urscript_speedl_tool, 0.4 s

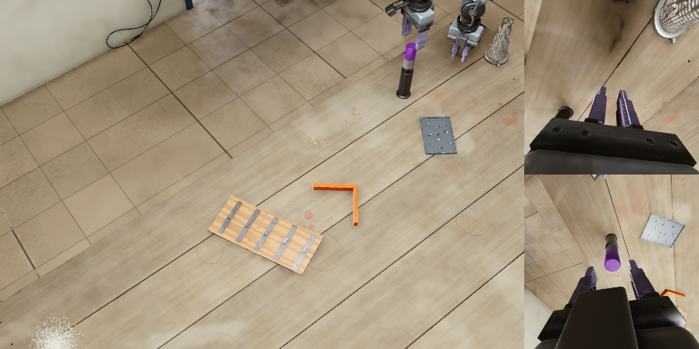R 368 1317 1421, 0 100 0, 44 0 -90, 60. L 545 1461 1482, 0 100 0, 87 0 -49, 22. Base. Camera 1563, -6 81 58, 100 7 0

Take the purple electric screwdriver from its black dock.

speedl(in_tool([-0.001, 0.000, 0.015, 0.00, 0.00, 0.00]), a=5) # right
rq_move(93) # right
speedl(in_tool([0.000, 0.000, 0.000, 0.00, 0.00, 0.00]), a=5) # left
rq_move(196) # left
set_base([0.000, 0.000, 0.000])
